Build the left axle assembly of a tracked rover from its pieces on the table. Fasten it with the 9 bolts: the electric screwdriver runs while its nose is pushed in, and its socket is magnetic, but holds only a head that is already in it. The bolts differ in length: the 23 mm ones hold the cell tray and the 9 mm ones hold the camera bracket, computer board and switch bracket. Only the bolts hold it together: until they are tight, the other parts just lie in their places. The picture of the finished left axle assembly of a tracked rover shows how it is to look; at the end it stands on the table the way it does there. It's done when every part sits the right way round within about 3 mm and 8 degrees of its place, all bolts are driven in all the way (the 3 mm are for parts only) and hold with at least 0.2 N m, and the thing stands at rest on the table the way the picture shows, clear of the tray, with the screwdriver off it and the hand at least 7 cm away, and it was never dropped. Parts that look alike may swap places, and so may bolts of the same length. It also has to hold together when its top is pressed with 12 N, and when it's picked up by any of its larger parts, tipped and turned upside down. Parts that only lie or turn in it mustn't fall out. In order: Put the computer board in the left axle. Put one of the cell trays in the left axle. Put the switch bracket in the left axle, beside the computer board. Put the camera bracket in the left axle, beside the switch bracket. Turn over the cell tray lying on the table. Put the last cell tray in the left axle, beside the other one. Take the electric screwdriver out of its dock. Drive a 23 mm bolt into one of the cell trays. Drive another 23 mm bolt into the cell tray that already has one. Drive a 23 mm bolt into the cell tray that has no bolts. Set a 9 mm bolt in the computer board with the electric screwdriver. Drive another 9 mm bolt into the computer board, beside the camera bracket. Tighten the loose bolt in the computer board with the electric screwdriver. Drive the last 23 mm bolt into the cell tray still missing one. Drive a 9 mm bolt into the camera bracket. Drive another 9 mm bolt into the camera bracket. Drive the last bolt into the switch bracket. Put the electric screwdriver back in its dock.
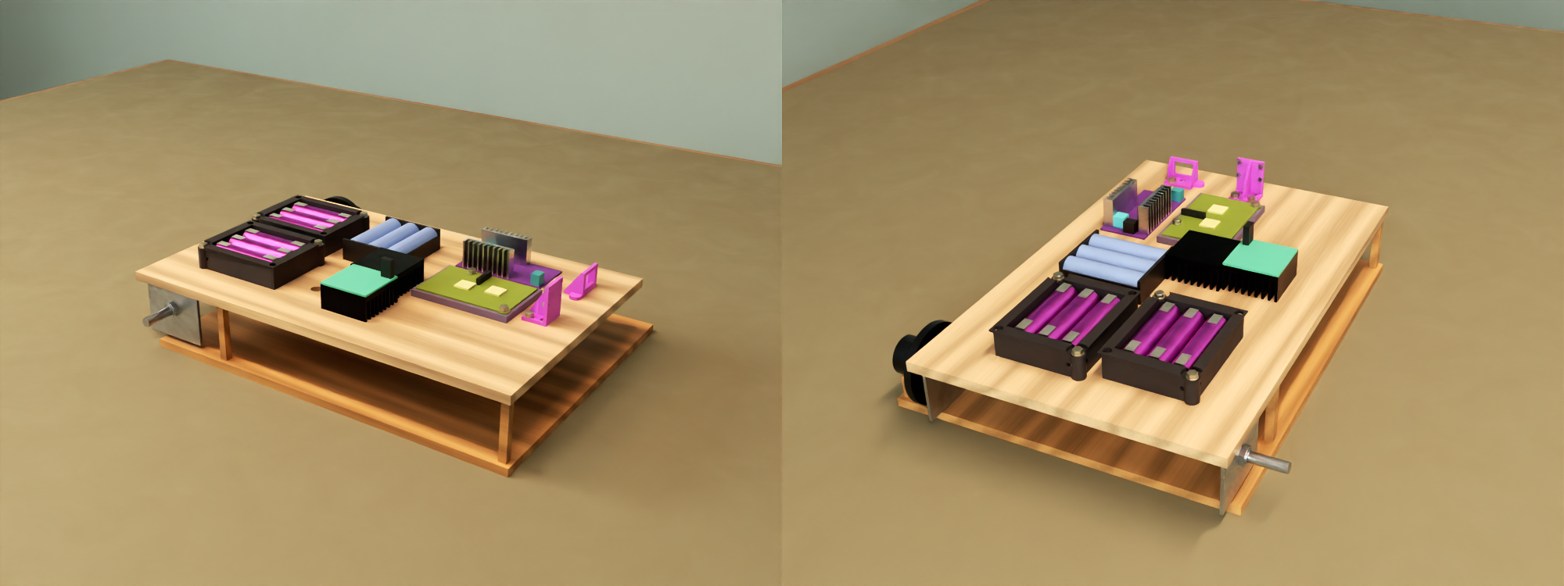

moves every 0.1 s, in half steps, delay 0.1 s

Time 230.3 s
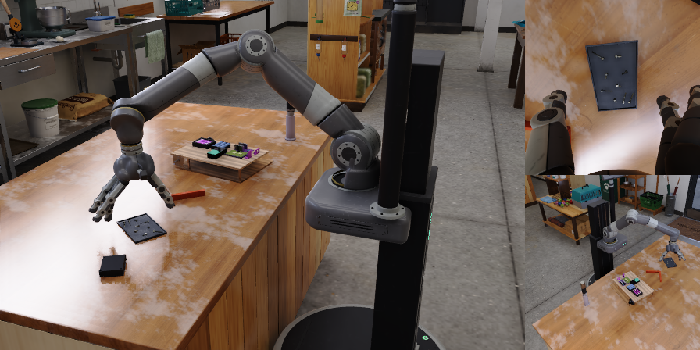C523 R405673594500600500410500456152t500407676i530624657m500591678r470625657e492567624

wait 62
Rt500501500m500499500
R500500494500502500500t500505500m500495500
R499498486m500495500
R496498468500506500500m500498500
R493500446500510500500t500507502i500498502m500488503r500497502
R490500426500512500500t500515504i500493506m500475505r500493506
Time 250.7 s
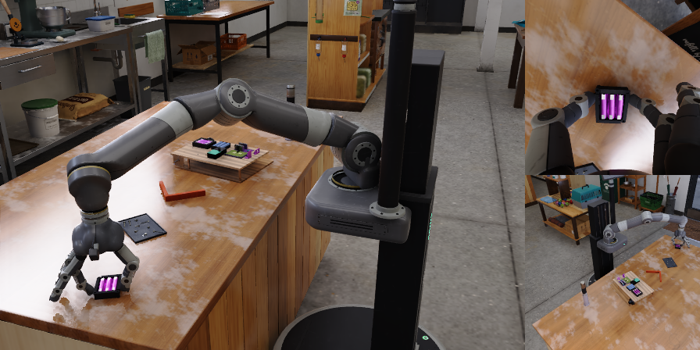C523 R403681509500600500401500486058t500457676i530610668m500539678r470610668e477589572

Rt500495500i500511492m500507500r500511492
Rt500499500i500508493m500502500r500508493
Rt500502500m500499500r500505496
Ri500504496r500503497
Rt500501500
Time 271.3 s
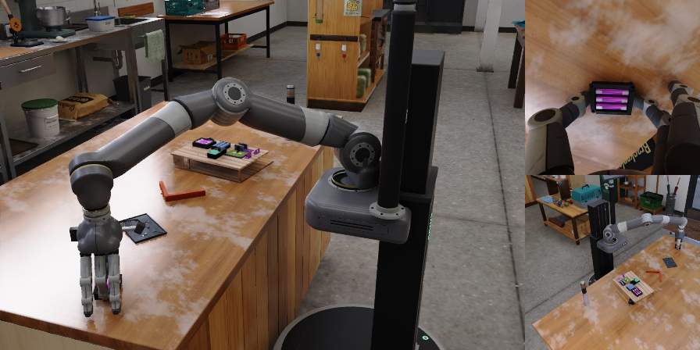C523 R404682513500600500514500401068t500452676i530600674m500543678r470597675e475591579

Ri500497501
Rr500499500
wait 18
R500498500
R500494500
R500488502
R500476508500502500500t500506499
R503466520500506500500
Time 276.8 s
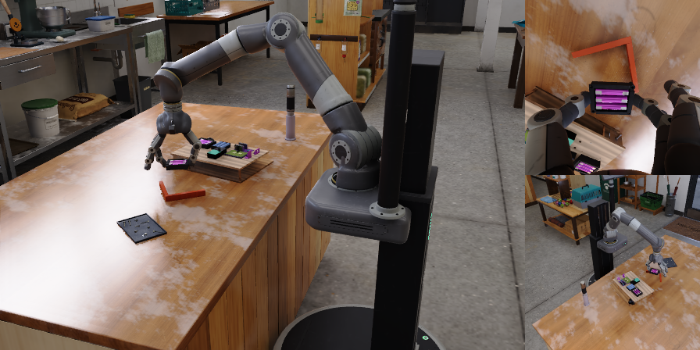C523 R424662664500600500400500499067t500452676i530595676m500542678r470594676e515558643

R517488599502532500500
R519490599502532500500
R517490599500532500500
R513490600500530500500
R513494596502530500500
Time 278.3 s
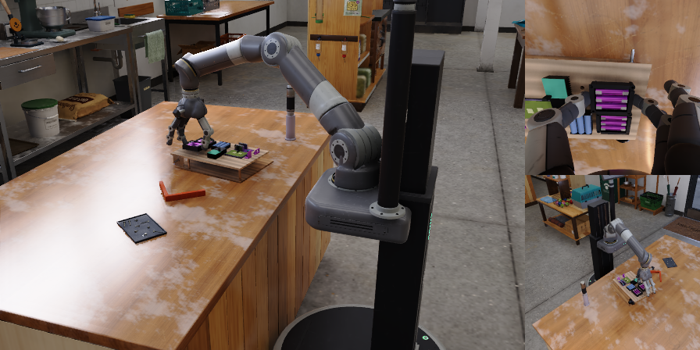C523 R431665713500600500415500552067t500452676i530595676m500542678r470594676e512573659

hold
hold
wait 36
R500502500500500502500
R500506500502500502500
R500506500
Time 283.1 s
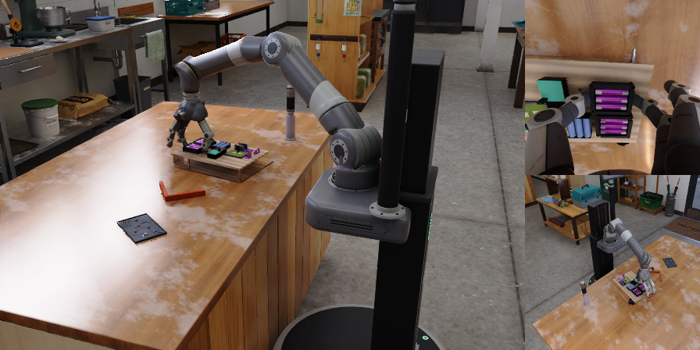C523 R432668714499600501415499552067t500452676i530595676m500542678r470594676e512573659

hold
hold
hold
hold
hold
hold
hold
hold
hold
hold
hold
hold
hold
hold
hold
hold
hold
hold
hold
hold
hold
hold
hold
hold
hold
hold
hold
hold
hold
hold
hold
hold
hold
hold
hold
hold
R500500500
hold
R500500500
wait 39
R500500500t500505499m500493499
Rt500502500m500497500
Rt500499500m500501500
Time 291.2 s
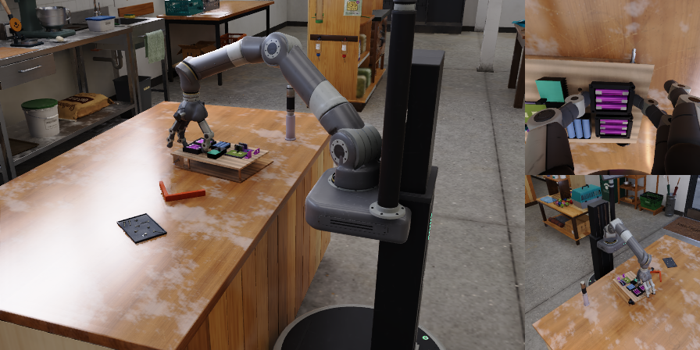C523 R431668714499600501415499552067t500452676i530595676m500542678r470594676e512573660

Rt500498500m500502500
Rt500496500m500503500
Rt500495500m500504500
Rt500491500i500513493m500509499r500514493
Rt500491500i500520489m500508500r500517491
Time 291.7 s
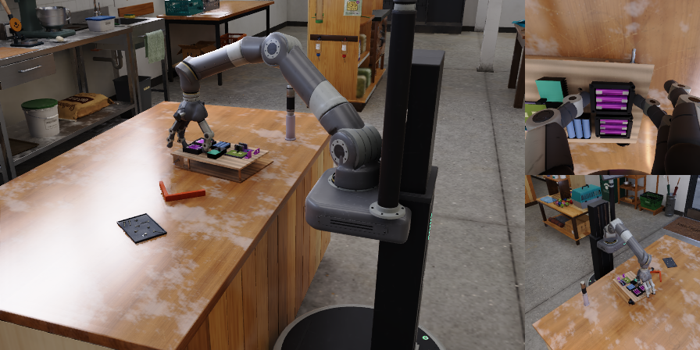C523 R431668714499600501415499552073t500449676i530595676m500546678r470594676e512573660

Rt500492500i500520488m500505500r500517490
Rt500494500i500517488r500516489
Rt500499500i500511491r500514490
Rt500503500i500508494r500510492
Rt500505500
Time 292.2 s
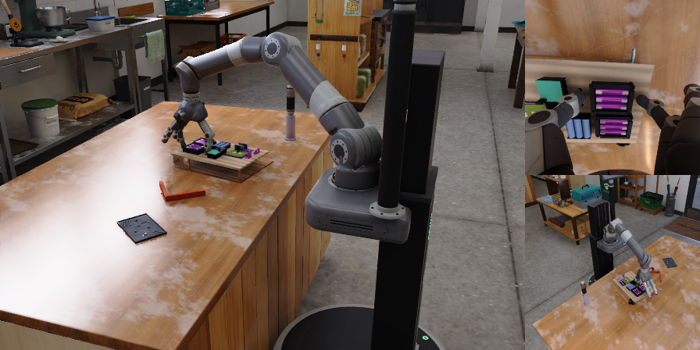C523 R431668714499600501415499552091t500439676i530620660m500553678r470620661e512573660

R500496500r500502498
R500490500t500503500r500504496
R502476500
R502464502
R500462502
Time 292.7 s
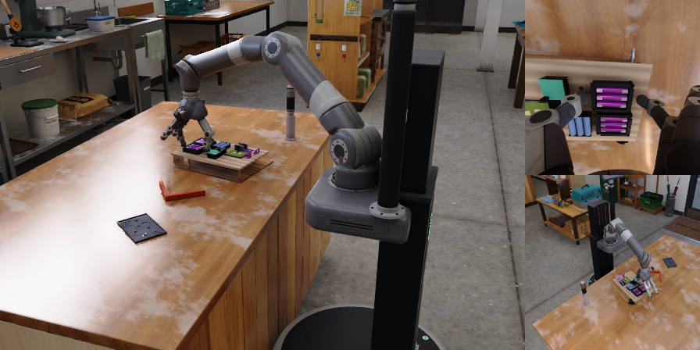C523 R432666714499600501415499552086t500444676i530624657m500553678r470622660e513572659

R500470500
R500484498500500500500
hold
hold
hold
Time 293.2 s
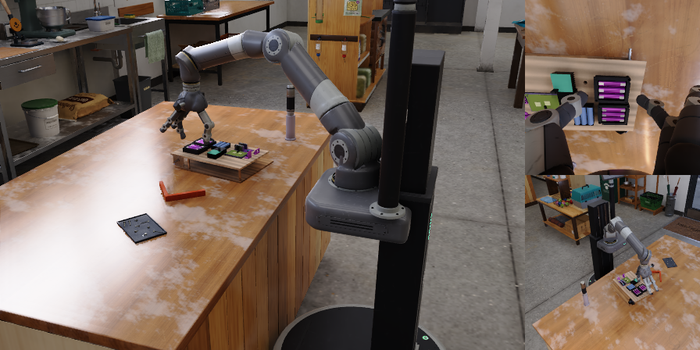C523 R432659714499600501415498552086t500444676i530624657m500553678r470622660e513570658

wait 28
Rt500506500m500493500r500503497
R500502500t500512500m500488500
R500504500t500512500m500488500
R500506500t500512500m500488500
R500506500t500512500m500488500
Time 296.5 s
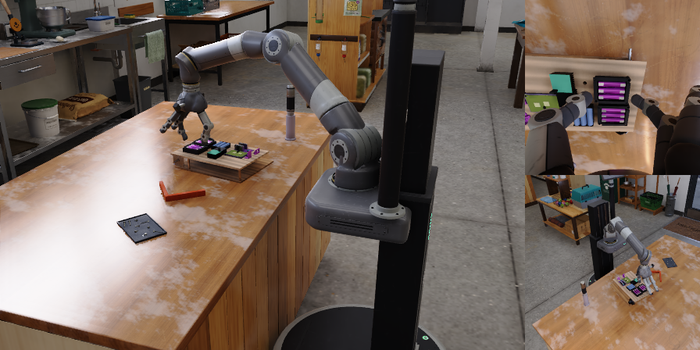C523 R432660714499600501415498552065t500454676i530624657m500542678r470621660e513571658

R500506500t500512500m500488500
R500506500t500512500m500487500
R500510500t500512500m500494500
R500514500t500506500m500494500
R500514500t500506500m500496500
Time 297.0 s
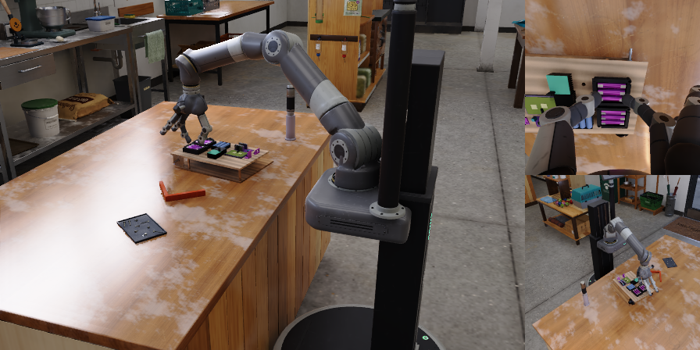C523 R432662714499600501415498552033t500471676i530624657m500527678r470621660e513571658

R500510500t500505499m500492498r500503497
R500506500t500513496i500496503m500481493r500500499
Rt500501500i500500499m500499500r500506495
R498494500t500501500m500505502r500505496
R496486500t500493501i500503497m500516504r500508493
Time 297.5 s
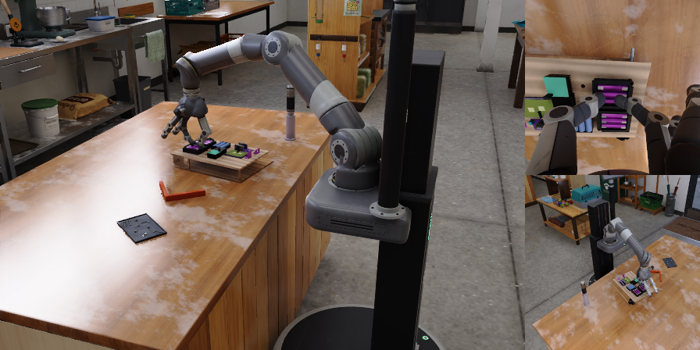C523 R432664714499600501415499552017t500475676i530622659m500515676r470620661e513572659

R498482500t500483500m500519501r500503497
R500480500t500476500i500501500m500524500
R502482500t500477500m500523500
R502482500t500485500
R500484500
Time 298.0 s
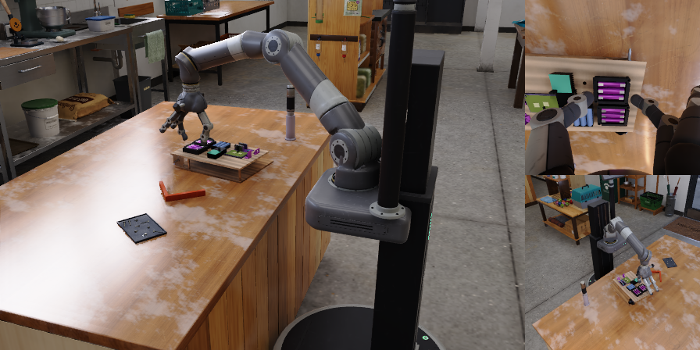C523 R432659714499600501415498552070t500452676i530625656m500546678r470624657e513571658

R500488500
R500494500
hold
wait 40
Rt500498500m500502500
R502494500t500497500m500503500
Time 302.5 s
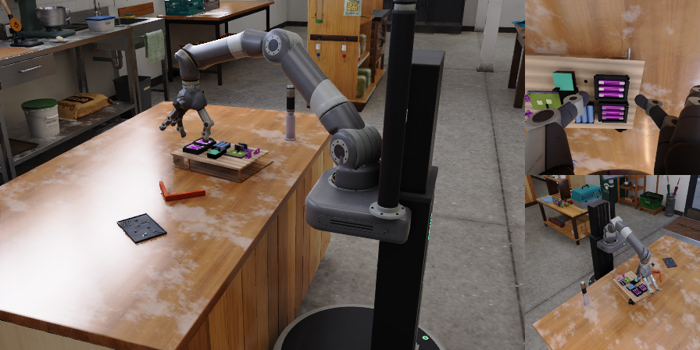C523 R432657714499600501415498552080t500447676i530625657m500550678r470625657e513570657

R504484500500502500500
R514464501498504502500
R524442503498508502500
R532422504496510502500
R532410506494510502500
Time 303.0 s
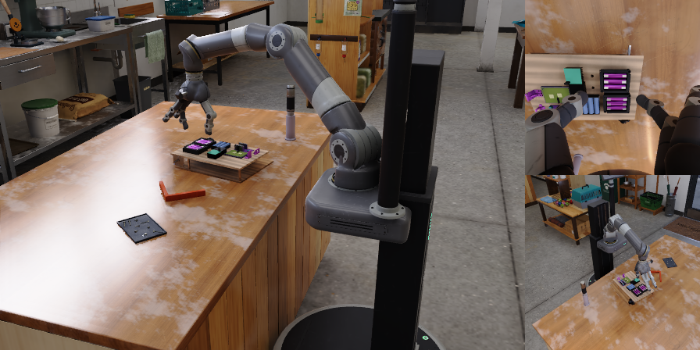C523 R435647714497600500417498556085t500445676i530625657m500553678r470625657e516566656

R534406506494510502500e528478495
R534406504494512502500
R538408504494512502500
R540410506494512502500t500498500m500502500
R544414508494514504500t500496500m500504500
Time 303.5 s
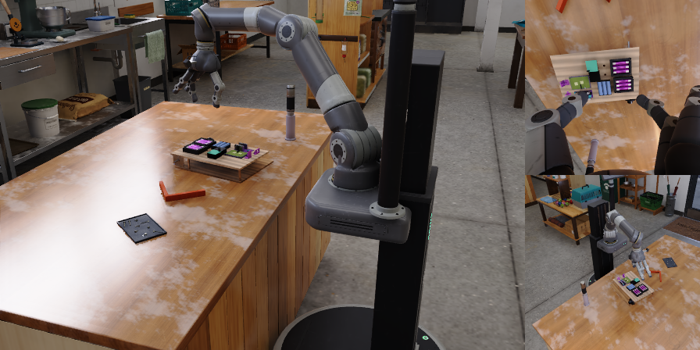C523 R445622716494600496423498564085t500445676i530625657m500553678r470625657e523559653

R547416510494516504500
R550414508492516504500
R552412507492516504500
R556418507492516504500
R561424509492518506500t500498500m500502500
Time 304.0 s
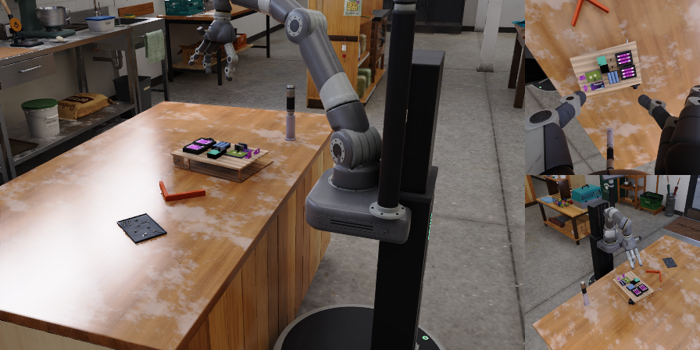C523 R459598718488599492434498575092t500441676i530625657m500557678r470625657e530555651

R569432515492522508500t500496500m500504500
R577440518492524508500
R577448520490526510500
R577456524489526515500
R575470528489526517500t500495500m500505500
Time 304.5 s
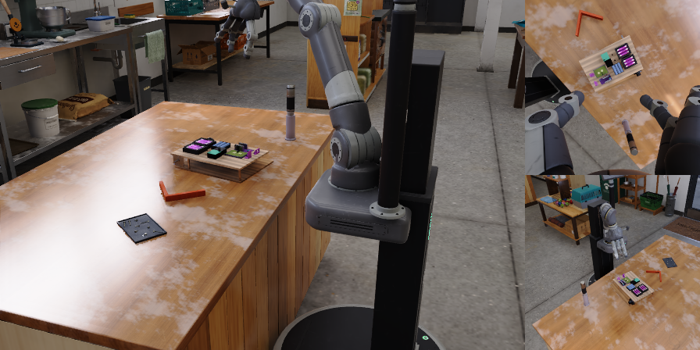C523 R478580723476596489453498588099t500438676i530625657m500560678r470625657e540551650

R576486530491526520500
R572498531491526522500
R569500529491526524500t500499500m500501500
R566502531491524526500t500495500m500504500
R564502531493522528500e553490487
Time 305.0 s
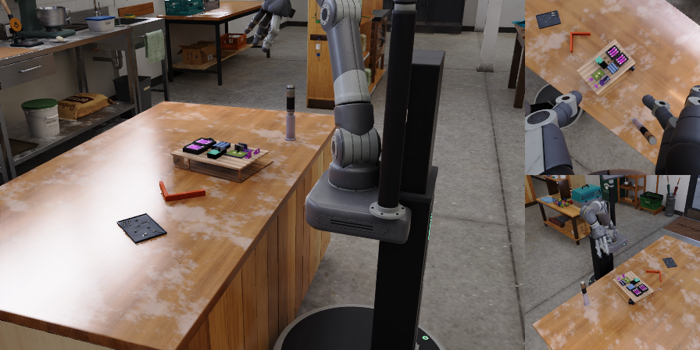C523 R498577731454588489476499597107t500434676i530625657m500564678r470625657e554546647

R562500533495522528500
R558502533495522528500t500498499
R554508535497522530500
R556514537500520532500m500501500
R558526541500518532500t500497500m500503500
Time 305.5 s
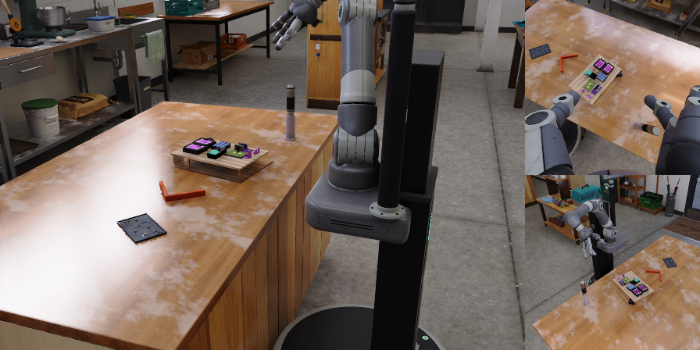C523 R513578741430571498496500600115t500430676i530625657m500568678r470625657e566544644

R556540547500518532500
R552548550502516532500t500498500
R550554548502514532500
R546564546503512530500
R542574542503512528500
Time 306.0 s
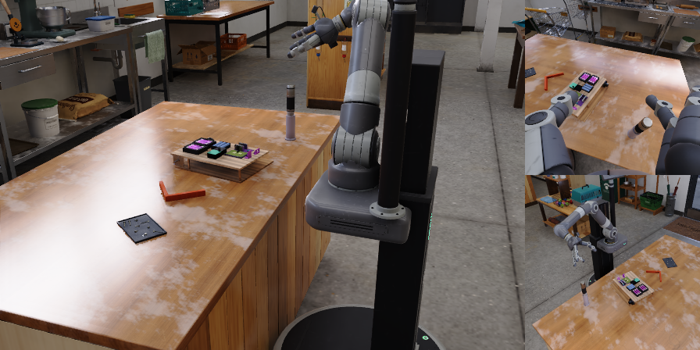C523 R528590754412547509510500599120t500427676i530625657m500570678r470625657e577548648

R538580540503510526500
R534584542503508524500
R532588543503508524500
R532590537505508522500
R534590532505508520500
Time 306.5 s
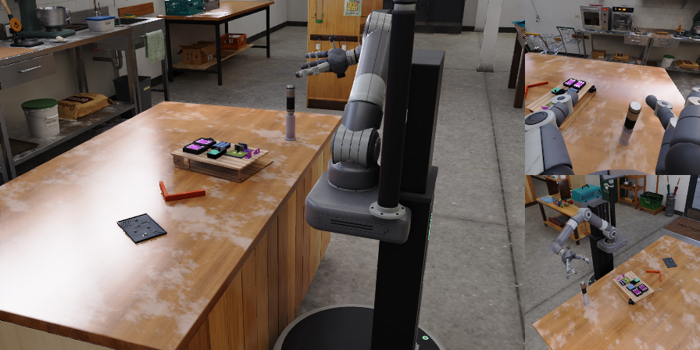C523 R538612766405525518518500598120t500428676i530625657m500570678r470625657e588559660

R530592531503508520500
R528594531503506518500
R529594529505506518500e546586540
R529586529505506516500
R525576525503506514500
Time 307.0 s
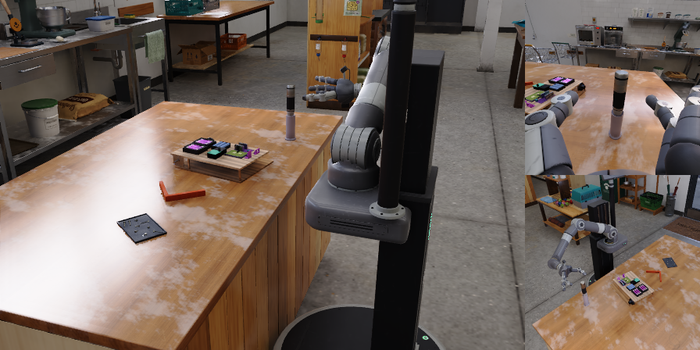C523 R546638775403507523523500597120t500428676i530625657m500570678r470625657e599580672

R517556517502506510500
R510534510500504506500
R504512504
R500504500500500500500
hold
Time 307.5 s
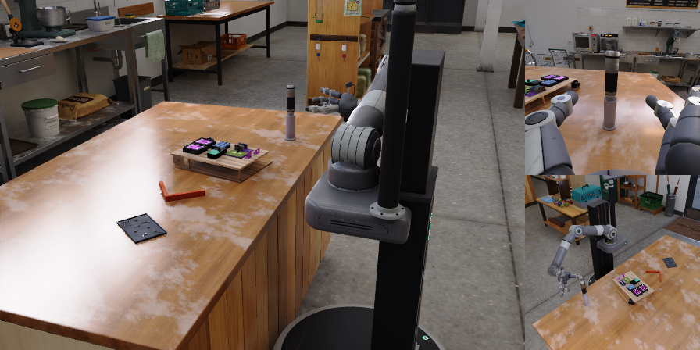C523 R550648778403500526526500597120t500428676i530625657m500570678r470625657e604594678

hold
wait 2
Ri500499500
Rt500495501i500494505m500504500r500494505
Rt500492502i500483512m500511500r500482513
Rt500484501i500473517m500517500r500472518
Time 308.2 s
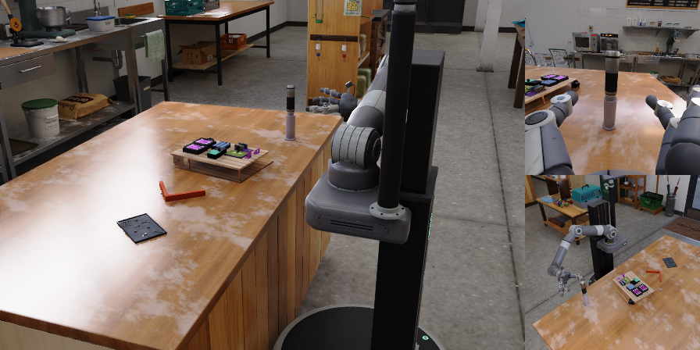C523 R550648778403500526526500597121t500427676i530622659m500571679r470624658e604594678

Rt500484500i500473516m500510501r500473516
Rt500489499m500509500
Ri500491504m500504499r500491504
Rm500503499
hold
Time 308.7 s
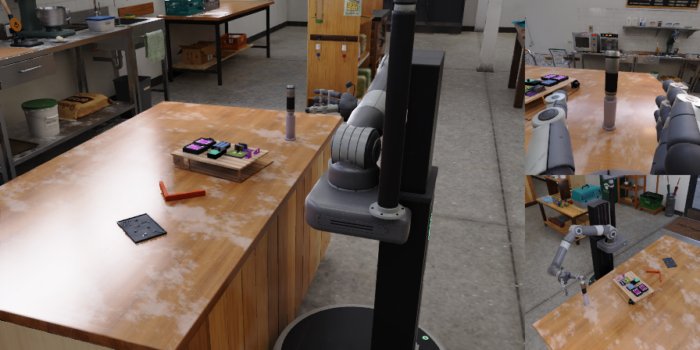C523 R550648778403500526526500597152t500409677i530592678m500590679r470592678e604594678

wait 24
R498500500t500506499i500493500m500493500r500493500
R496498500t500511499i500488500m500488500r500488500
R494498500t500510499i500488500m500489500r500488500
R492498500498500498500t500509499i500489499m500489499r500489499
R490498500t500508500i500489500m500489500r500489500
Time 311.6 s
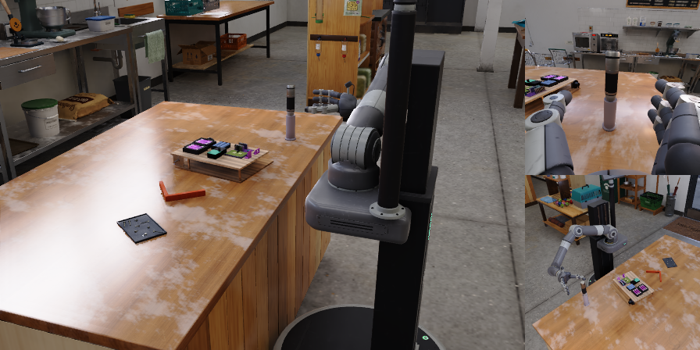C523 R549648778403500526526500597138t500418676i530579678m500579678r470579678e604594678

R488496499500500498500t500507500i500488500m500489500r500488500
R490498496500500496500t500507500i500488500m500488500r500488500
R490498498t500507500i500488500m500488500r500488500
R486498501498500498500t500508500i500488500m500488500r500488500
R480498503t500509500i500488500m500488500r500488500
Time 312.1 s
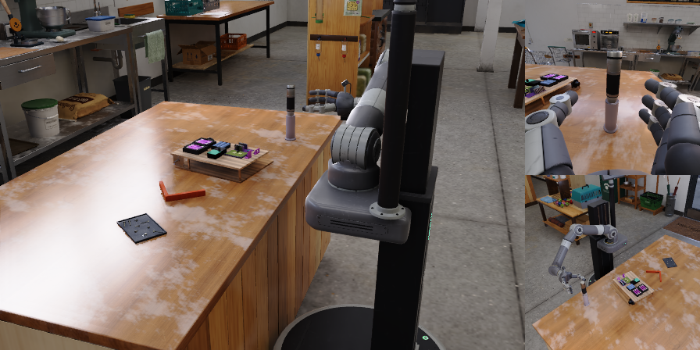C523 R546648778403503526526500597110t500428676i530561678m500561678r470561678e602591677

R476498503t500510500i500488500m500488500r500488500
R472500505t500510500i500488500m500488500r500488500
R474502507t500511500i500495500m500490500r500495500
R480502505t500511500i500495500m500495500r500495500
R488500503t500511500i500496500m500497500r500496500
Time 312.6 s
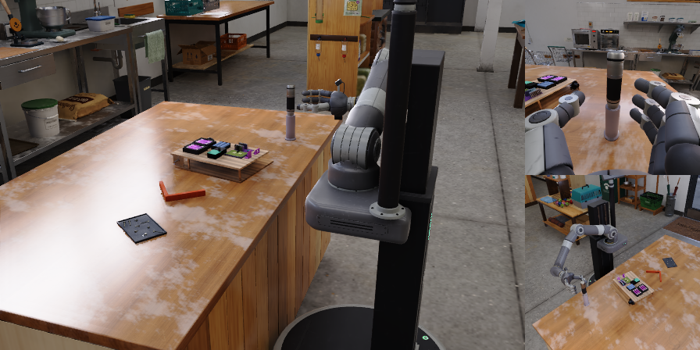C523 R540648779403503526526501597080t500441676i530544678m500544678r470544678e599591679

Rt500511500
Rt500501500i500499500r500499500
R500500500t500508498i500494499m500494499r500494499
Rt500518496i500489498m500489498r500489498
R500500500t500526494i500486497m500486497r500486497
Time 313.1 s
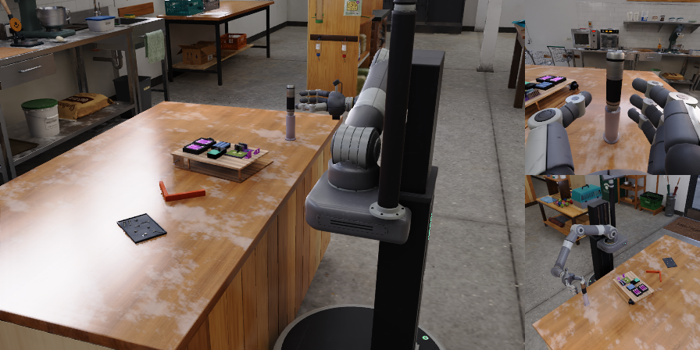C523 R538648780403503526526501597065t500452676i530540678m500540678r470540678e598591679

Rt500500501i500504501m500504501r500504501
hold
Rt500499503i500499502m500498502r500499502
Rt500503501i500496500m500495500r500496500
Ri500495500r500495500
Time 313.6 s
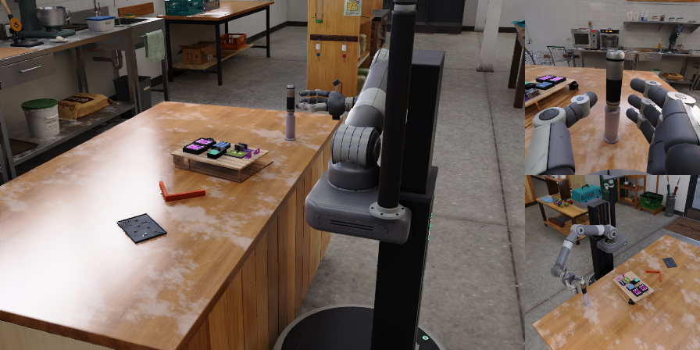C523 R538648780403503526526501597053t500461676i530537678m500537678r470537678e598591679

Rt500505500i500495500m500494500r500495500
Rt500505500i500495500r500495500
Rt500505500i500495500m500495500r500495500
Rt500505500i500495500m500495500r500495500
Rt500505500i500495500m500495500r500495500
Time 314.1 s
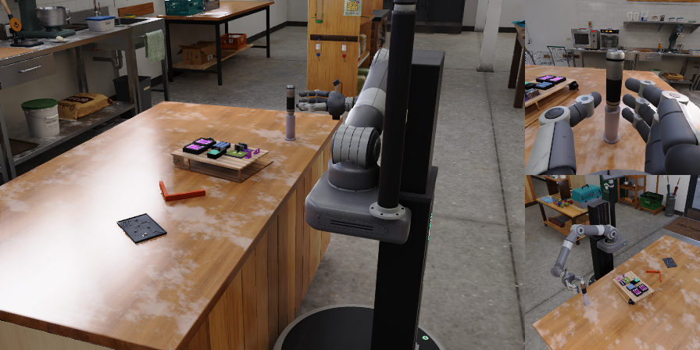C523 R538648780403503526526501597035t500469676i530529678m500527678r470529678e598591679

Rt500505500i500495500m500495500r500495500
Rt500505500i500495500m500495500r500495500
Rt500505500i500495500m500495500r500495500
Rt500504500i500495500m500495500r500495500
Rt500504500i500495500m500495500r500495500
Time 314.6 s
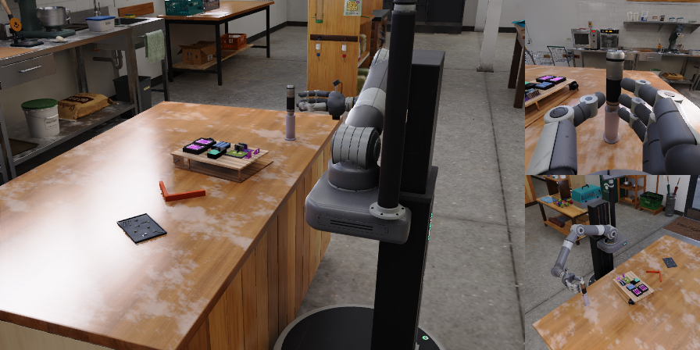C523 R538648780403503526526501597021t500476676i530521678m500520678r470521678e598591679

Rt500504500i500495500m500495500r500495500
Rt500504500i500495500m500495500r500495500
Rt500504500i500495500m500495500r500495500
Rt500504500i500495500m500495500r500495500
Rt500504500i500495500m500495500r500495500
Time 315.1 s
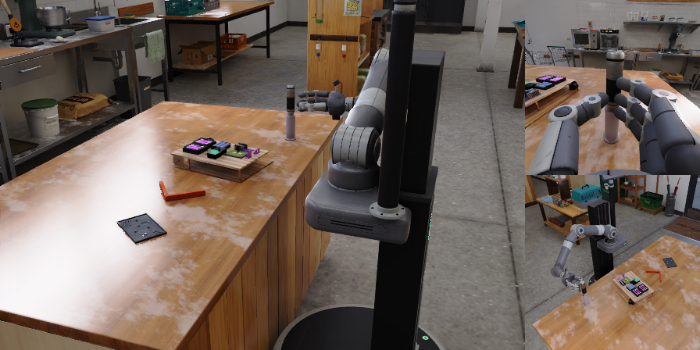C523 R538648780403503526526501597008t500482676i530514678m500513678r470514678e598591679

Rt500504500i500495500m500495500r500495500
Rt500504500i500495500r500495500
Rt500504500i500497500
Rt500505500
Rt500501500
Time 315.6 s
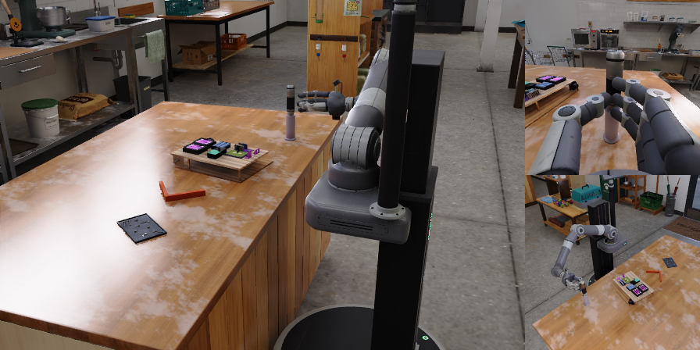C523 R538648780403503526526501597000t500487676i530507678m500508679r470507678e598591679

Rt500507497i500496498m500495498r500496498
Rt500516492i500491496m500490495r500492496
Rt500524487i500487494m500485493r500487494
Rt500524486i500489495m500484492r500489495
hold
Rt500519489i500498499m500482492r500498499
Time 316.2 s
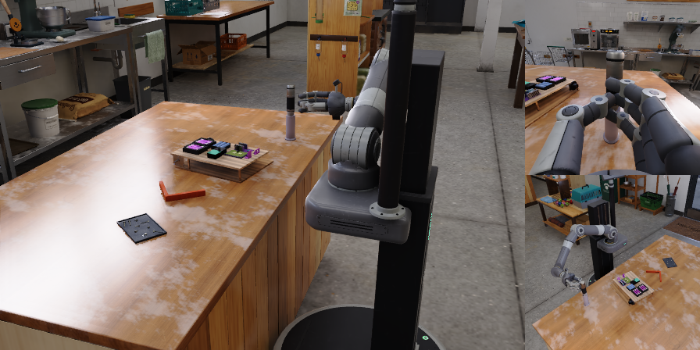C523 R538648780403503526526501597000t500494674i530495673m500510679r470495673e598591679

hold
Rr500501500
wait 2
Rt500519489m500481492
Rr500499500
hold
Rt500518489r500500501
Rt500517491i500501501m500482493r500501501
Rt500507495i500510503m500491496r500510503
Rt500478503i500533508m500518501r500532507
Rt500454504i500559506m500536501r500559506
Rt500447503i500549504m500544500r500549504
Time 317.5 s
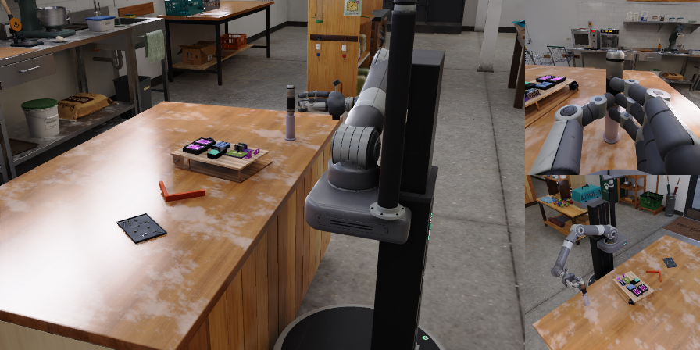C523 R538648780403503526526501597008t500487674i530512678m500518679r470512678e598591679

hold
Rt500477498i500518498m500519498r500518498
Rr500511498
hold
hold
